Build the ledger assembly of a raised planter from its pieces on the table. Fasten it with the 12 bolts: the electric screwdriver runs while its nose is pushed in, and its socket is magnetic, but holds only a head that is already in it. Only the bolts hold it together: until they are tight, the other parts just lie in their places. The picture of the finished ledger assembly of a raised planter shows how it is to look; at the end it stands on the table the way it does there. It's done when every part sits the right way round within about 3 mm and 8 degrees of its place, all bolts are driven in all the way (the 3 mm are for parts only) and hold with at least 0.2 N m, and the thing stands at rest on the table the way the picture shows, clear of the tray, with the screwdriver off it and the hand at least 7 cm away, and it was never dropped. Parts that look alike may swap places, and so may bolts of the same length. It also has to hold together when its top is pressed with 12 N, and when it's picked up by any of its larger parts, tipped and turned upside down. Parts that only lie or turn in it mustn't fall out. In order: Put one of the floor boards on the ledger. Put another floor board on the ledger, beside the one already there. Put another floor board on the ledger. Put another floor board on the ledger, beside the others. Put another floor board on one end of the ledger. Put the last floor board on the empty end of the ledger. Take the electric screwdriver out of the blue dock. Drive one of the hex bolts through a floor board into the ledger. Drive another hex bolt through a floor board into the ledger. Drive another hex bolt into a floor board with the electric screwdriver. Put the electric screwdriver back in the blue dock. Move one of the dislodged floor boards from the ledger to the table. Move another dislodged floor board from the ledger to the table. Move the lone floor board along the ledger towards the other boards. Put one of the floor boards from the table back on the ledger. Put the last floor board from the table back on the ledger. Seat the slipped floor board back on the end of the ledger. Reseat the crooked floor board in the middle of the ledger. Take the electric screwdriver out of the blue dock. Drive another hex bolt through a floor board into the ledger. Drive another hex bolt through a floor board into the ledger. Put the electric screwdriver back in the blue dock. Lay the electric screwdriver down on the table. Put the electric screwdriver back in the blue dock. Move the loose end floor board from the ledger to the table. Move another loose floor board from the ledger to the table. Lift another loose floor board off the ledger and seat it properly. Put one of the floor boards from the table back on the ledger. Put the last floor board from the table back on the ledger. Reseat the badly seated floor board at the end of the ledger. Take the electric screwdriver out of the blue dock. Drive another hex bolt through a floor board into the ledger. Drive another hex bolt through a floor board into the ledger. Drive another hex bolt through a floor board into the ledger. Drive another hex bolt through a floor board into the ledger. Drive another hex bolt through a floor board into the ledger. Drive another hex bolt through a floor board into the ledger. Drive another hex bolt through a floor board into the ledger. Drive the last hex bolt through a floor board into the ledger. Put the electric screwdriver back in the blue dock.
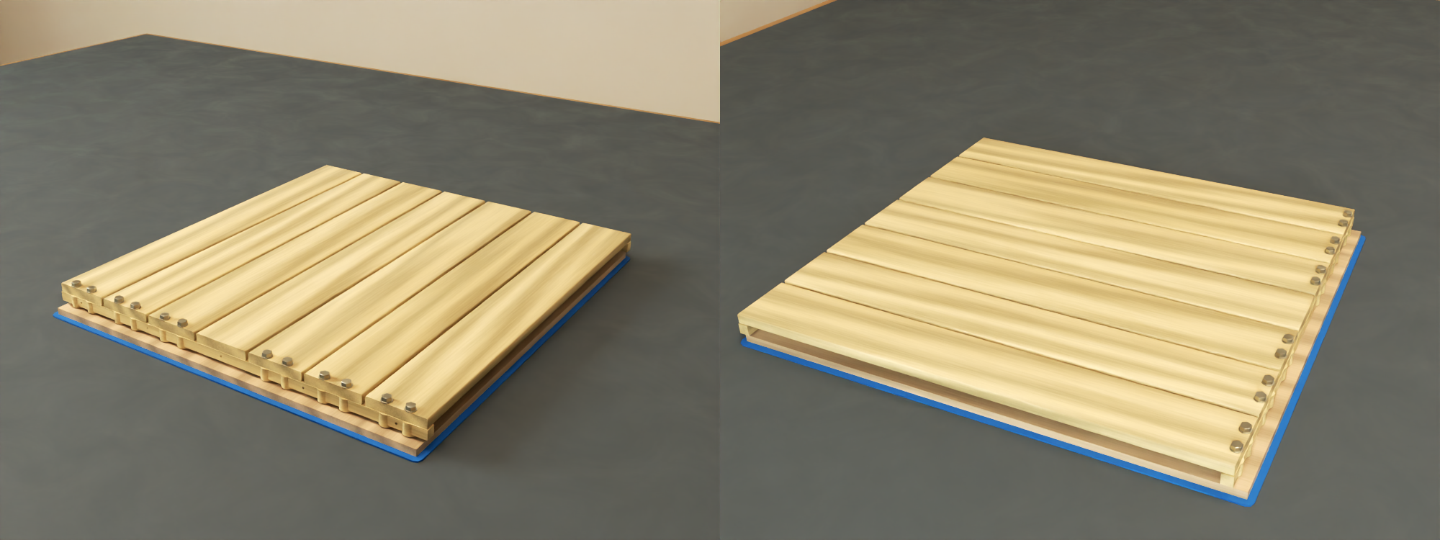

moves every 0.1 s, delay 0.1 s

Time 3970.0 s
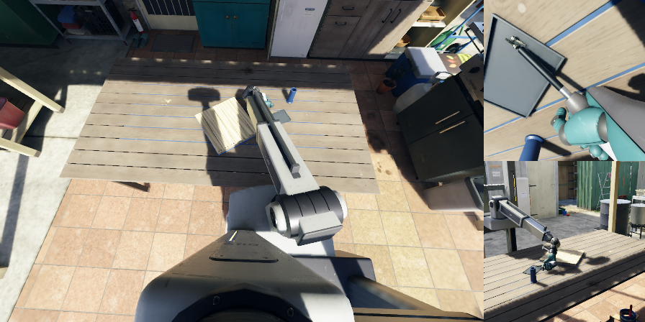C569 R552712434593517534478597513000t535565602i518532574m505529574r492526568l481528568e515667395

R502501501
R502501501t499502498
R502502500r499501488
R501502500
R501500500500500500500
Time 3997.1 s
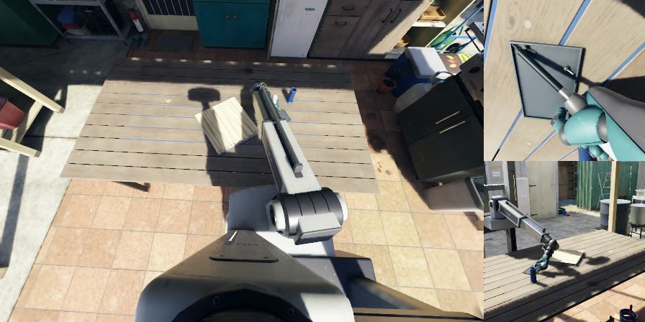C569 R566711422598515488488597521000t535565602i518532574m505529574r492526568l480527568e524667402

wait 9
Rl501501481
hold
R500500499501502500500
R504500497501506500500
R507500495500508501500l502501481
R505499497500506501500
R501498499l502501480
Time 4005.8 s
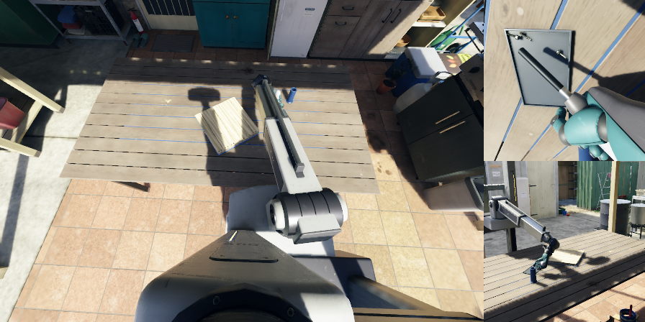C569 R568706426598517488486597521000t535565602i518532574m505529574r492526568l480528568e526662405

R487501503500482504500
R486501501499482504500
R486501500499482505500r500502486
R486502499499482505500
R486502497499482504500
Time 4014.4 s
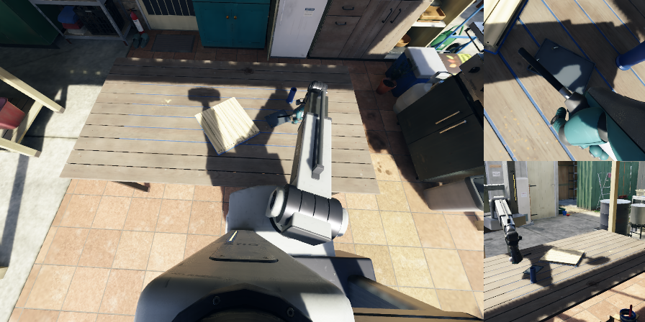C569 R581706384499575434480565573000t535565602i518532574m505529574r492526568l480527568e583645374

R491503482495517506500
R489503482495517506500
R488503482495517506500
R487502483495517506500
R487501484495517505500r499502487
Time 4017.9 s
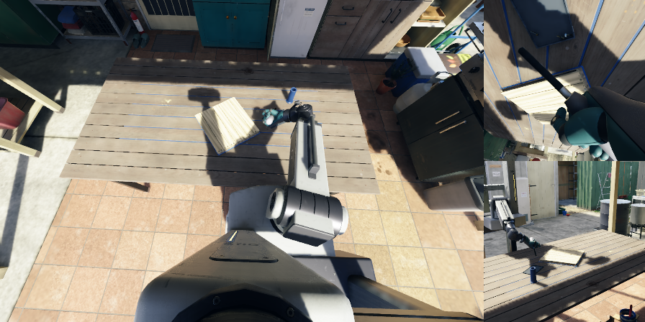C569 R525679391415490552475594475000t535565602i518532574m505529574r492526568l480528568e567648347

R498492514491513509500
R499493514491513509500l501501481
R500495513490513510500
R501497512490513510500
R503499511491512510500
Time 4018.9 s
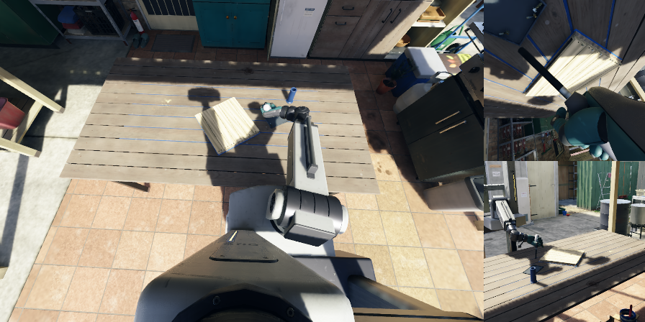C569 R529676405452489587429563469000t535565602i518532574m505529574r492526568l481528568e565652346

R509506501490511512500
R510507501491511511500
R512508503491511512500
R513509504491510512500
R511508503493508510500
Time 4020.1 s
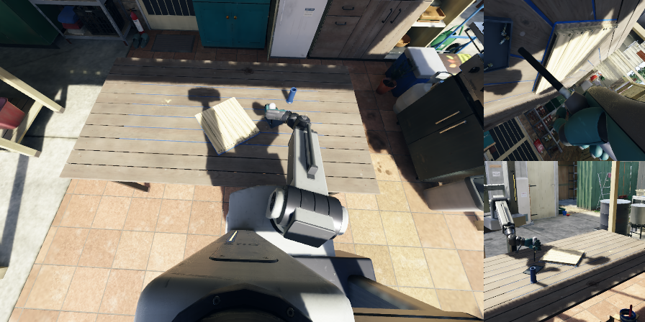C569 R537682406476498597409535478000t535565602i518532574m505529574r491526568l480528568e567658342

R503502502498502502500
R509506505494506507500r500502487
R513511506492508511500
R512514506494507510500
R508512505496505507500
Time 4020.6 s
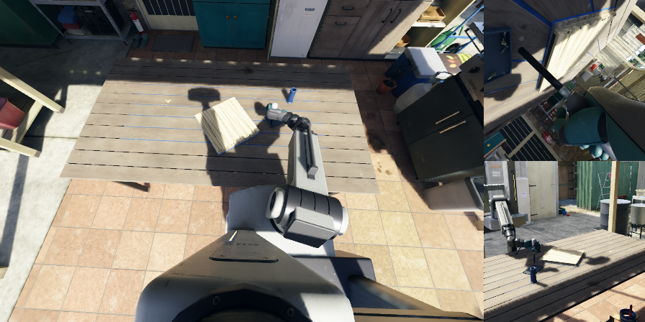C569 R542686408485504599403521485000t535565602i518532574m505529574r492526568l481528568e569663342

R504506502
hold
hold
R500500501
hold
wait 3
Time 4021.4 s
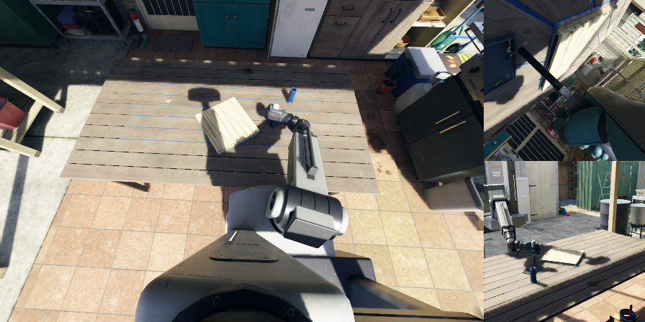C569 R543688409487505599403518487000t535566601i518532574m505529574r491526568l480527568e569664342

Rt499503499
R501500501499500500500
Rl501501481
hold
hold
Rt499502498
Rr499502487
hold
Rt499502499l502501481
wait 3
Rr500502487
hold
R501500500
R503501499
R503502499
R502502500
hold
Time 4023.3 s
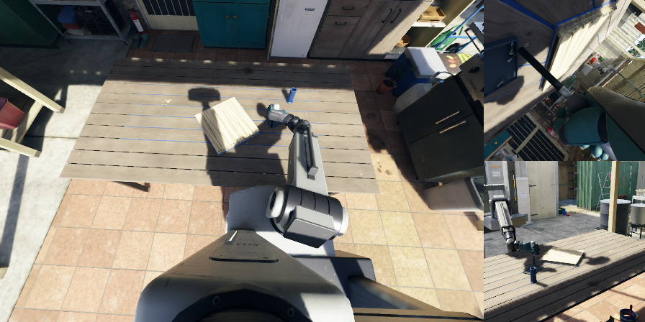C569 R543689408487505599403518487000t535565602i518532574m505529574r492526568l481528568e570665342

hold
R501501500
hold
R501501501
R501501501
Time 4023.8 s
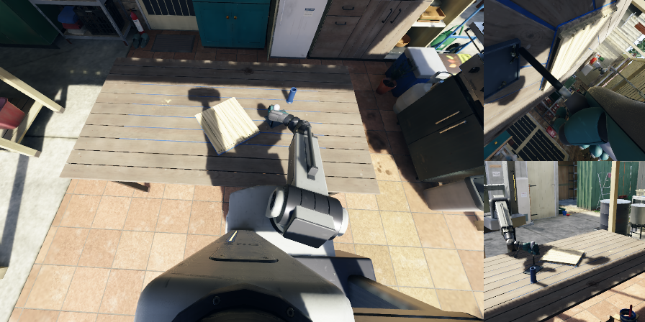C569 R544689408487505599403518487000t535565602i518532574m505529574r492526568l481528568e570665342

hold
R500501501
R500501501
hold
R500501501
hold
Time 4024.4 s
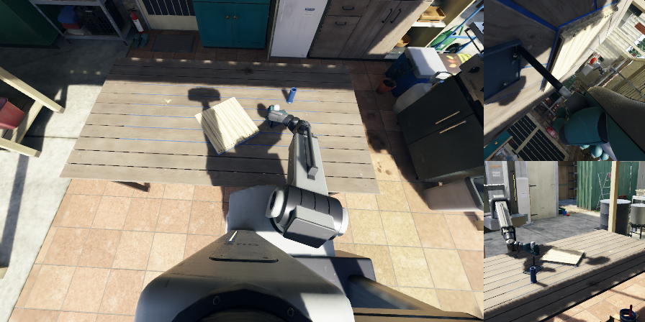C569 R543690408487505599403518487000t535565602i518532574m505529574r492526568l481528568e570666342

R501501501l501501481
hold
R501501500
hold
R500500501
Rt499502500
Rl502501481
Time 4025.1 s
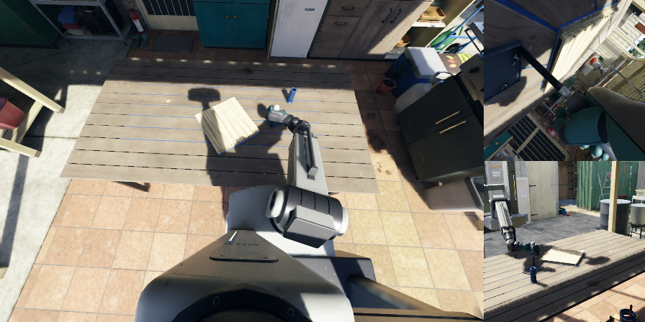C569 R543690409487505599403518487000t535565602i518532574m505529574r492526568l480528568e570666343

hold
hold
Rt498502498
hold
hold
hold
hold
Rt499502499
hold
hold
hold
hold
hold
Rr499502488
hold
hold
hold
hold
hold
hold
hold
hold
Rr500502487
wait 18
R501499501
R500499501
R499499501
R498500501
R498500501
R499500502
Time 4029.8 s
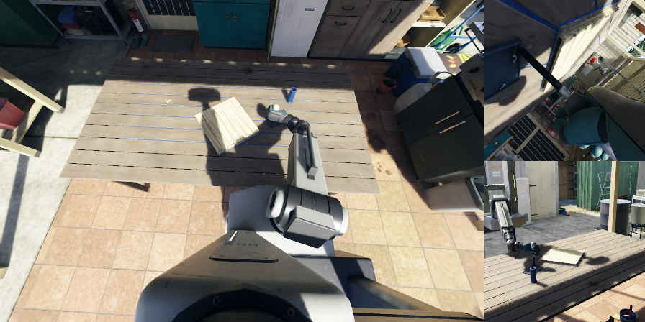C569 R543690409487505599403518487000t535565602i518532574m505529574r492526568l480528568e569666343

R499500503t499503499
R499500504
R499499504
R500499504
R500500504
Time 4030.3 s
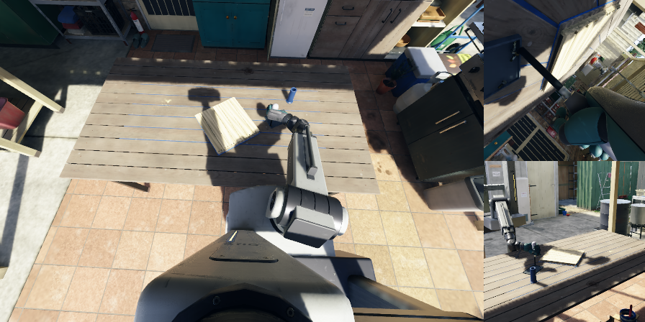C569 R542690411487505599403518487000t535565602i518532574m505529574r492526568l480528568e569666344

R501500504
R501500504
R501500503t499502498
R500500503
R500500504
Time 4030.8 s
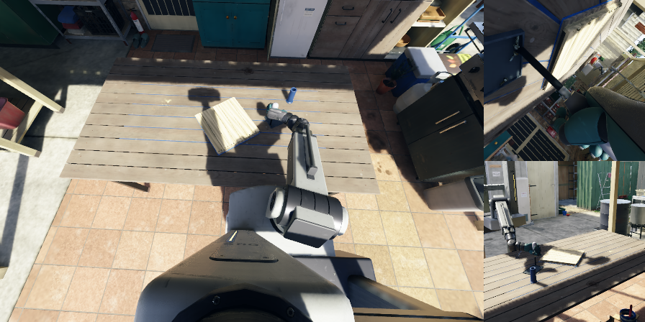C569 R542690412487505599403518487000t535566601i518532574m505529574r492526568l480528568e569666346

R501500504t499502499
R501500504
R501500503r500501488
R501500503
R501499504
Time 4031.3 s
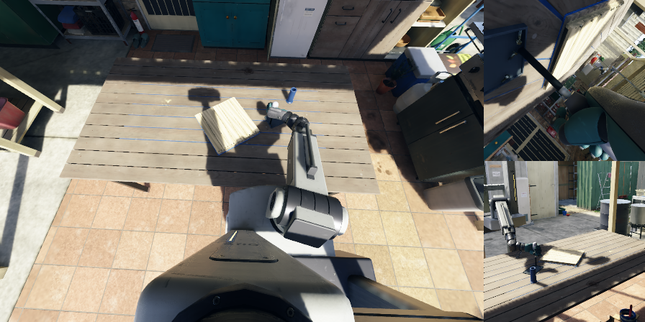C569 R542690414487505599403518487000t535566601i518532574m505529574r492526568l480528568e569667347

hold
hold
hold
hold
hold
hold
hold
hold
Rt499502500
Rr499501487l501501481
hold
hold
Rt498502498
hold
Rl502501481
hold
hold
Rr500502488
Rt499502499
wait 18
Rr500501487
hold
hold
hold
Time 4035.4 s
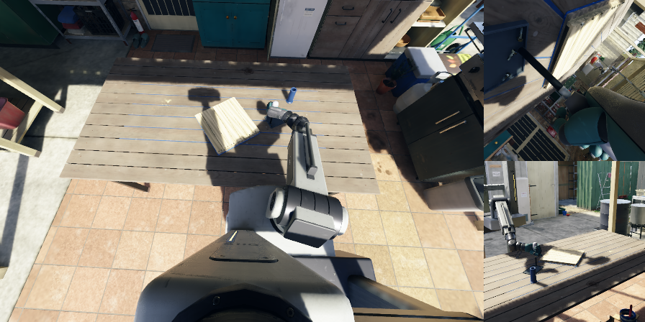C569 R543690414487505599403518487000t535565602i518532574m505529574r492526568l480528568e569666348

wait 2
R500500501
R499500502
R498500503
hold
R499500502
R500500502
R500500503
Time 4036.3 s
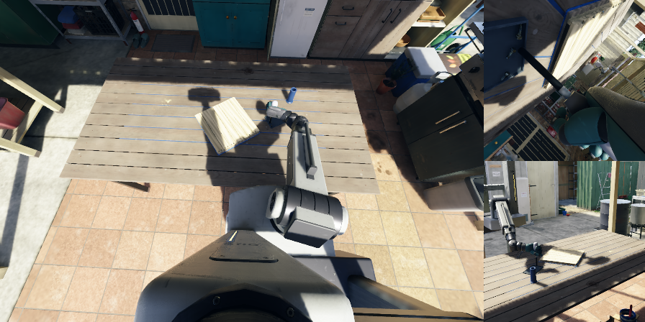C569 R542690415487505599403518487000t535565602i518532574m505529574r492526568l480528568e568667349

hold
R500499502
hold
Rr499501488
hold
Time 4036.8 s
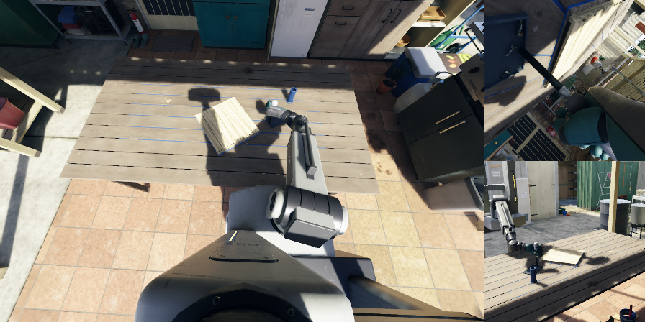C569 R541690416487505599403518487000t535566601i518532574m505529574r492526568l480528568e568667350

hold
Rt499503499
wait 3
Rr500502488
hold
Rt499502498
hold
R500501500
Rt499502499
R501502501
R501502501
R501502501
hold
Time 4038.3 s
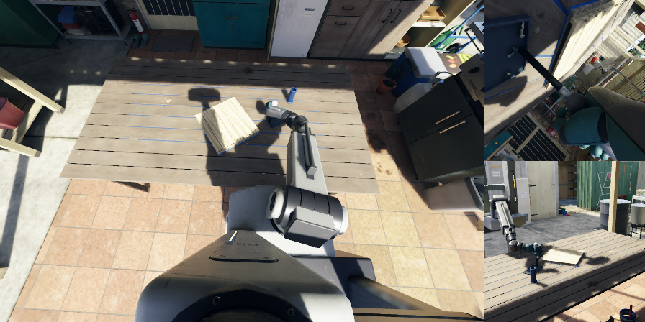C569 R542691416487505599403518487000t535566601i518532574m505529574r492526568l480528568e569667350

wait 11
Rr500501488
Rt499502500
hold
hold
hold
hold
Rt498502498
hold
hold
hold
Rt499502499
hold
hold
hold
R502499500
R503499500
R503500499r499501487
R503500499
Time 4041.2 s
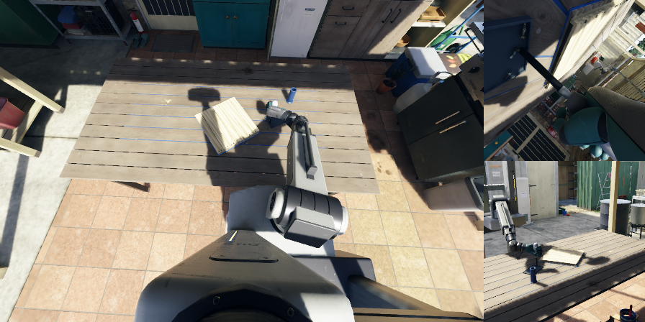C569 R542691416487505599403518487000t535565602i518532574m505529574r492526568l480528568e569667349

R503500499
R503500499
R503500499
R502499500
R503499500
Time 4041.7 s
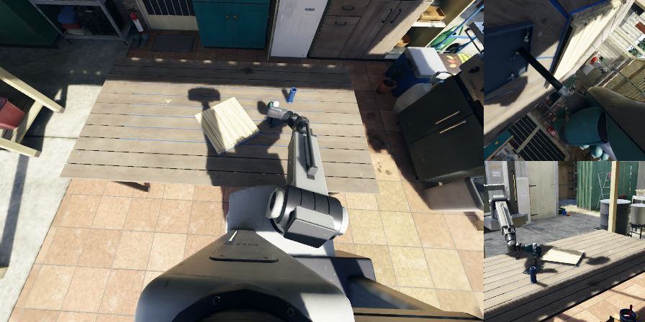C569 R544691415487505599403518487000t535565602i518532574m505529574r491526568l480528568e570667349

R503500500
R503500500
R503500500
R504500501
R503500501r500502488
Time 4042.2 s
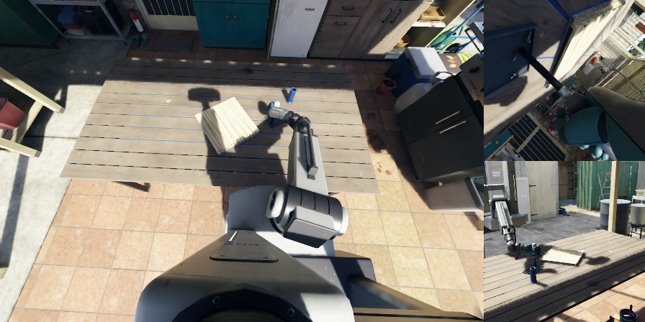C569 R545691415487505599403518487000t535565602i518532574m505529574r491526568l480528568e572667349

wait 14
Rl501501481
hold
hold
hold
hold
Rl502501481
Rr500501488
hold
hold
hold
hold
R500499500
R499497500
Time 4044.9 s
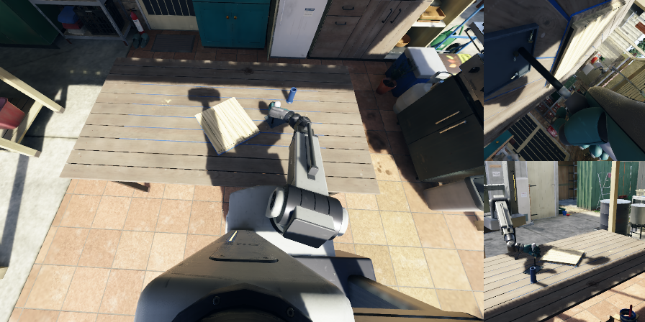C569 R546691415487505599403518487000t535565602i518532574m505529574r492526568l481528568e572667349

R500494500
R501491501
R498487506
R495485512
R491490520t499503499
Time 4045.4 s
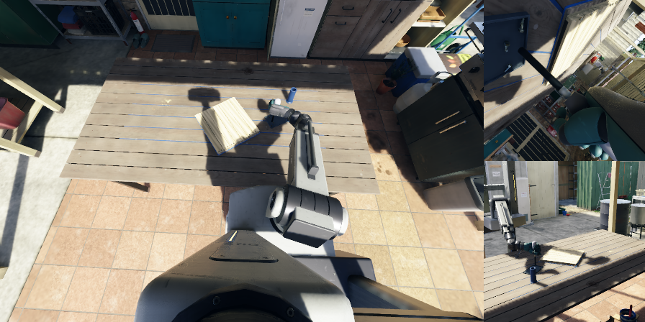C569 R544685418487505599403518487000t535565602i518532574m505529574r492526568l481528568e571663350

R489497526
R490505524
R493511516
R497509508r499501488
Rt499502498
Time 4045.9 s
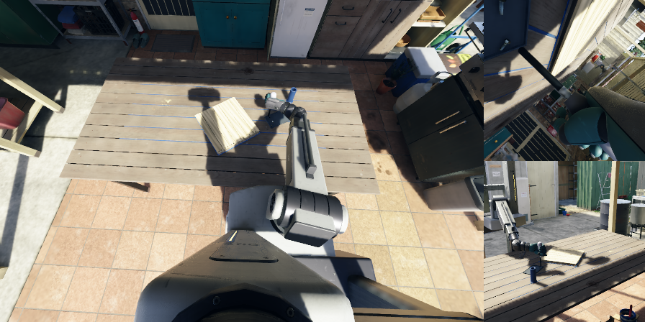C569 R540688427487505599403518487000t535565602i518532574m505529574r492526568l481528568e567665360

hold
hold
hold
Rt499502499
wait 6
Rr500501488
Rt499502500
Rl501501481
hold
hold
hold
Rl502501481
Rt499502498
hold
hold
hold
Rt498502499
hold
hold
R501501501
R502503501t499502499
R502505501
R502505500
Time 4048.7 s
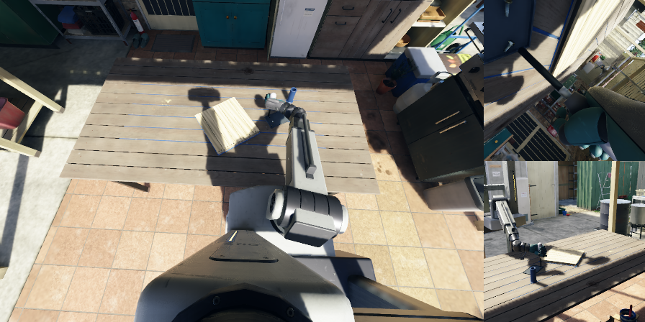C569 R540689427487505599403518487000t535565602i518532574m505529574r492526568l481528568e568667360

R502504500
R502503500
R501502500
R501502501
R501502501
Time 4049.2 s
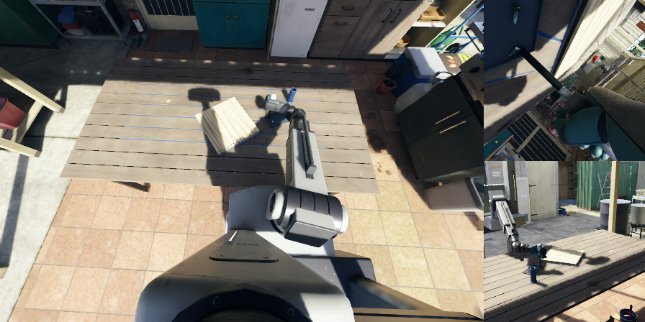C569 R541691427487505599403518487000t535565602i518532574m505529574r492526568l481528568e568668360

hold
R501501500
R501502500
hold
R500500501r500502487
hold
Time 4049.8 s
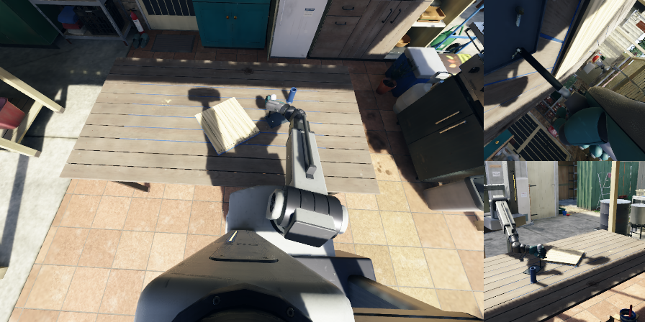C569 R541691427487505599403518487000t535565602i518532574m505529574r492526568l480527568e568668360

hold
R501500500
Rl501501481
hold
hold
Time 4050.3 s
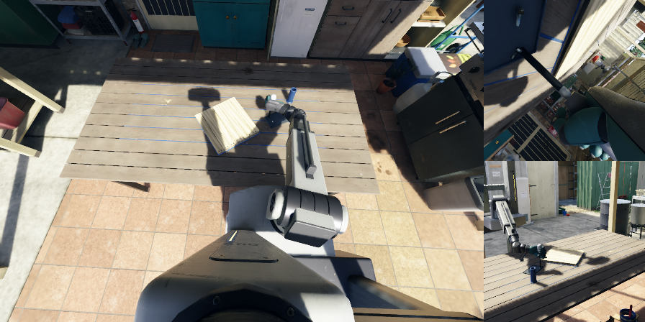C569 R541691427487505599403518487000t535565602i518532574m505529574r491526568l480527568e568668360

hold
Rl502501481
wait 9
Rr499501488
hold
hold
hold
hold
R500499501
R501498500
R502499499r500502488
R503500499
R503500500
R502500500
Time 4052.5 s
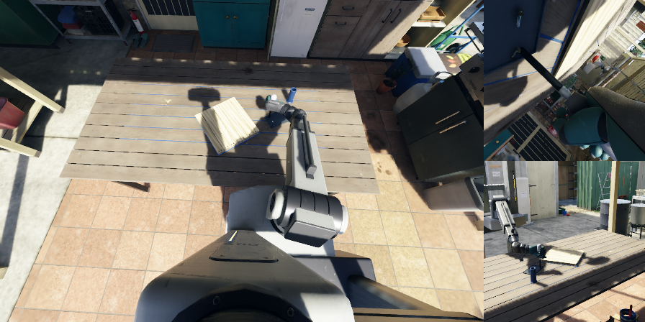C569 R542691427487505599403518487000t535565602i518532574m505529574r492526568l480528568e569668360

R502500500
R502500500
R502500500
R502500501
R502500501
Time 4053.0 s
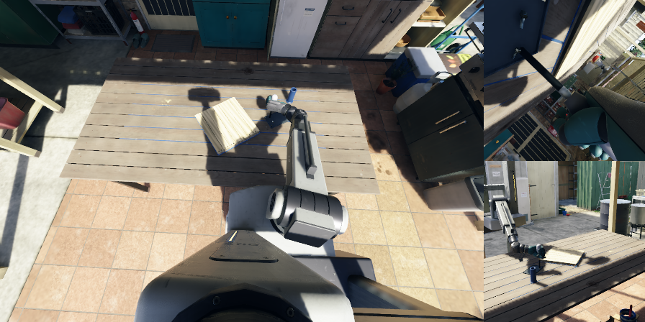C569 R543691427487505599403518487000t535565602i518532574m505529574r492526568l480528568e570668360

R502500500
R502500500
R502500500
R503499500
hold
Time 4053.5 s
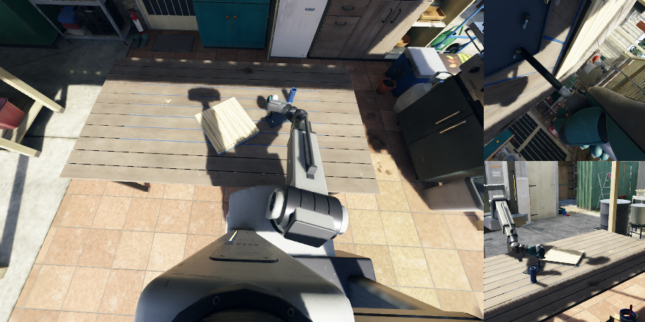C569 R544691426487505599403518487000t535565602i518532574m505529574r492526568l480528568e571668359

Rl501501481
hold
hold
hold
Rl502501481
Rr500501487
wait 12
Rr499501488
hold
hold
hold
hold
hold
hold
hold
Rr500501488
R501500500
R502500499
R502499499
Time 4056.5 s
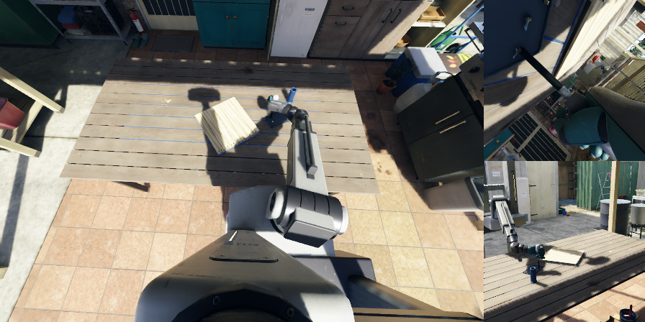C569 R544691426487505599403518487000t535565602i518532574m505529574r492526568l481528568e571668359

R503499498l501501481
R503500498t500502499
R503500499
R503500500
R503501500t499502499r500502488
